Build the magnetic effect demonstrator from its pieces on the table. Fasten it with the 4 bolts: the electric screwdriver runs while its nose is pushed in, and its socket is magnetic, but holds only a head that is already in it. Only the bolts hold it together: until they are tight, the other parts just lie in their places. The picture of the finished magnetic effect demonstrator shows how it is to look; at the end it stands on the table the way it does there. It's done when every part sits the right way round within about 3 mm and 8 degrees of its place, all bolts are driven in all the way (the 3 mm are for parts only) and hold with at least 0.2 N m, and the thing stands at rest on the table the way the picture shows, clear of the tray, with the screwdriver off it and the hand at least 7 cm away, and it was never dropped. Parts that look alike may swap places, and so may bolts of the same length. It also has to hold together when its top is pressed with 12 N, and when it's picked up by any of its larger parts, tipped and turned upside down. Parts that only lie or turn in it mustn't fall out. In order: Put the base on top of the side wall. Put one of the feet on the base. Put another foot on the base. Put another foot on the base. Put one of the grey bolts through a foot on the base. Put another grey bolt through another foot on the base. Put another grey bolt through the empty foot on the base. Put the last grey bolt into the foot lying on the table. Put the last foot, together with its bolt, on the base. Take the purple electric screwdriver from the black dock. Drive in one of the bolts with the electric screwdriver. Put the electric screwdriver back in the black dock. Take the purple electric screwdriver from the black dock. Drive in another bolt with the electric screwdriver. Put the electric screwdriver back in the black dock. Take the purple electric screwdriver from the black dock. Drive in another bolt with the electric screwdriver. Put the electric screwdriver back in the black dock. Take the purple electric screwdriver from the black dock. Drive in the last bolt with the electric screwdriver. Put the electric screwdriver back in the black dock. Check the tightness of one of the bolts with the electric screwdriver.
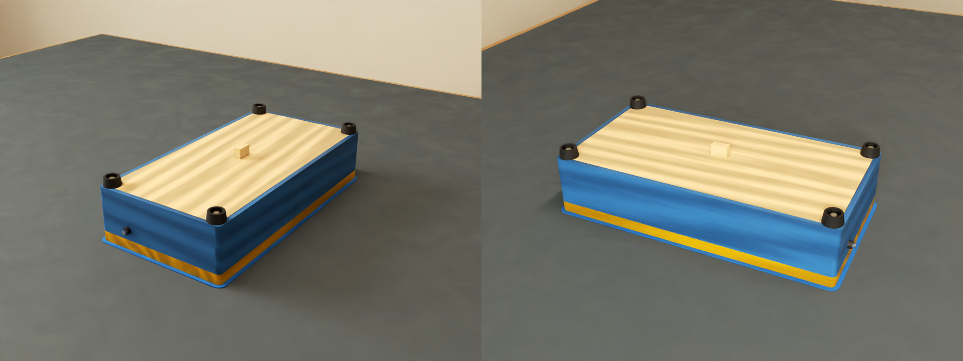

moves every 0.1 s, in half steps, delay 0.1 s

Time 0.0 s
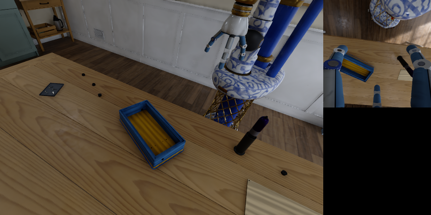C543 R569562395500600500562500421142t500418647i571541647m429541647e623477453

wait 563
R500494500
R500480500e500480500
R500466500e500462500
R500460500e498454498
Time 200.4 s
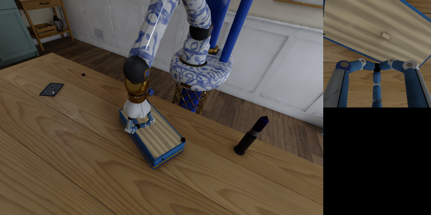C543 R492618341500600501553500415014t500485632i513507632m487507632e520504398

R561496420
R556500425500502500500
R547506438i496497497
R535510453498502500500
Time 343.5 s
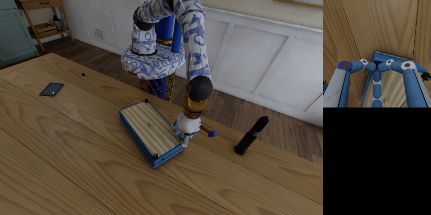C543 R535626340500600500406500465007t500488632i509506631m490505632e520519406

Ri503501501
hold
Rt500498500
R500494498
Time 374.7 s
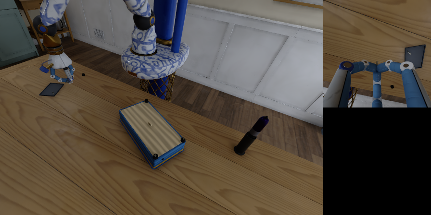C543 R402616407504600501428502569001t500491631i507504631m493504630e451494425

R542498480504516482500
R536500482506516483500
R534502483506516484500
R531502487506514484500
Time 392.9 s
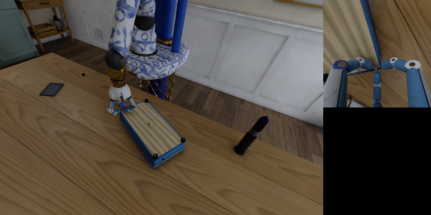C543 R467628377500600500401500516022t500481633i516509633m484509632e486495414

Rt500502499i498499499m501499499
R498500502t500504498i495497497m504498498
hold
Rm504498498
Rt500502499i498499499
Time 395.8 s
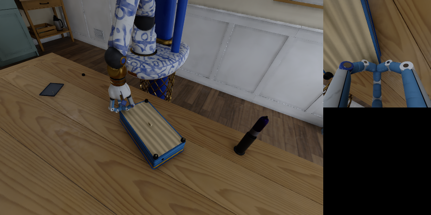C543 R467626377500600500401500516000t500492631i506504631m493504631e486494415

Rm503498499
Ri498498499
Rt500502499
hold
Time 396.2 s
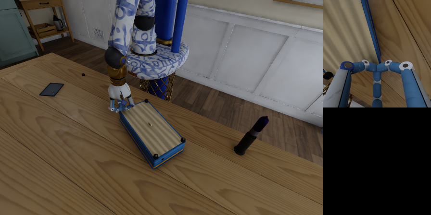C543 R467626377500600500401500516000t500492631i506503631m494504631e486494415

Ri497499498
Rm503498498
hold
hold
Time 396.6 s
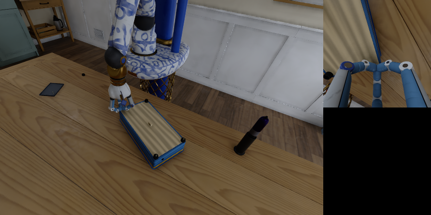C543 R467626377500600500401500516000t500492631i506503631m494504631e486494415

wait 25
Rt500502499
hold
hold
hold
hold
hold
hold
hold
hold
hold
hold
hold
hold
hold
hold
hold
hold
hold
hold
hold
hold
hold
Ri496500498
hold
hold
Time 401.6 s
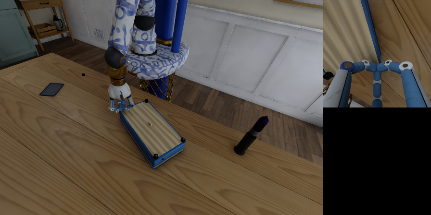C543 R467626377500600500401500516000t500492631i506504631m494504631e486494415

Ri497499498
hold
hold
hold
Rm503499498
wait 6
R500496500
R500490500
R502482502
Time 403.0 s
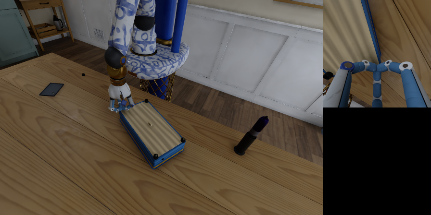C543 R467626377500600500401500516000t500492632i506504631m494504631e486493416

R504470504
R511462509
R522468518
R538478526
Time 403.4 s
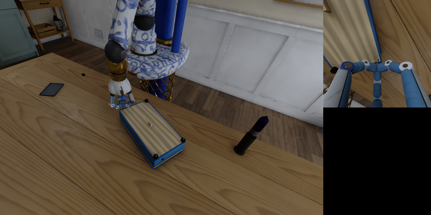C543 R469619378500600499401500516000t500492632i506504631m494504631e489489421

R556488540502500500500
R571494550
R575500556
R569506553
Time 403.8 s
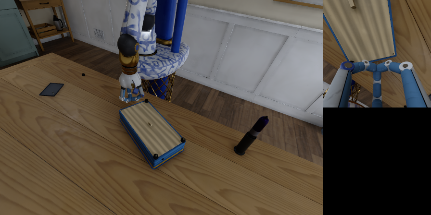C543 R482617387499600500401499516000t500492632i506504631m494504631e496484428

R556514544
R541518532
R526518521
R517512512
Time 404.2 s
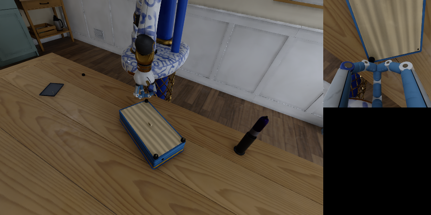C543 R492620395499600500401499516000t500492632i506504631m494504631e500484430

R507506507
hold
hold
hold
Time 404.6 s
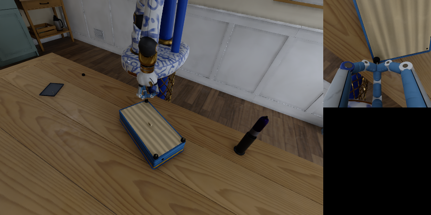C543 R494621396499600500401499516000t500492632i506504631m494504631e500484430

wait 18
R502502500
R504508498
R502510498
R500510500
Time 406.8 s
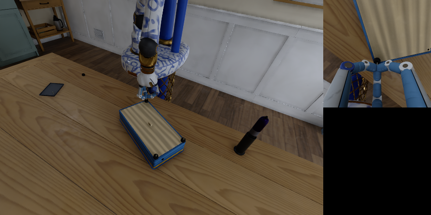C543 R494623396499600500401499516000t500492632i506504631m494504631e501485428

R500508504t500501500
R499506506
R500506504
R498506500
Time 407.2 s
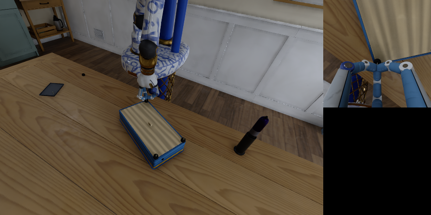C543 R494624397499600500401499516000t500492632i506504631m494504632e500486427

R498504498
R500504500
R500504502
R500506500
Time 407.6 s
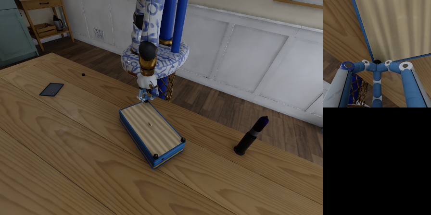C543 R494625397499600500401499516000t500492632i506504631m494504632e500487426

R500506500
R500506500
R500504500
Ri497498498
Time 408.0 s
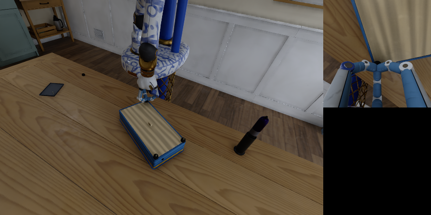C543 R494626397499600500401499516000t500492632i506504631m494504632e500487425

hold
Rt500501499
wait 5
Rt500501500i499499499m502500499
Rt500501500i499500500m501500500
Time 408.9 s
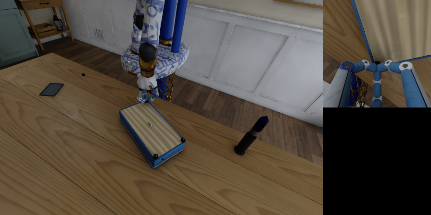C543 R494626397500600500401499516000t500492632i506504631m494504631e500487425

Rt500499500i501501500m499501500
Rt500498500i502501500m498501500
Rt500497500i503501500m497501500
Rt500497500
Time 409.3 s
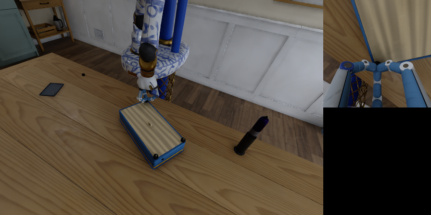C543 R494627397500600500401499516002t500491632i507505631m493505632e500487425

Ri502501500m498501500
hold
Rt500497500i503502500m497502500
Rt500498500
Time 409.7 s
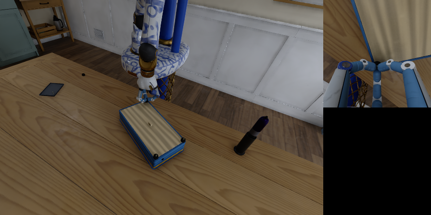C543 R494627397500600500401499516007t500488632i509506631m490506632e500487425

hold
hold
R500496498
R500490498
